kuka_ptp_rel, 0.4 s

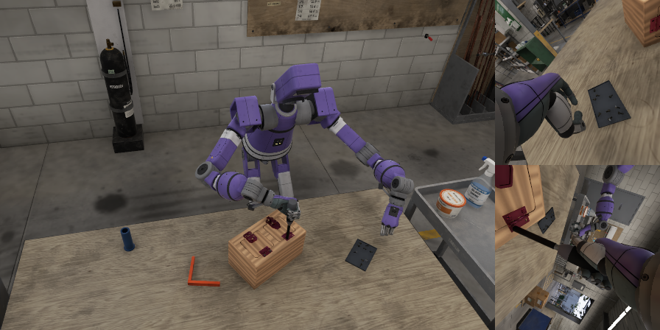R joints 76 45 -35 98 94 -48 -111, 634 -127 300, 90 28 -33, -32 94 -7, 0, tips 65 96 78, 21 30 72, 6 27 61, -12 24 59. L joints 76 38 -26 69 66 -74 -34, 629 286 131, 0 1 -100, -77 64 0, 7, tips 17 -31 107, 18 -62 108, 7 -43 74, -10 -40 66. Torso joints 416. Base. Camera 1487 -604 1386, -73 22 -64, 27 96 3

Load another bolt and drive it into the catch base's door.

R: PTP_REL {A1 -0.23, A2 0.04, A3 0.10, A4 -0.08, A5 0.17, A6 0.04, A7 -0.34}
L: GRIP(7.5)
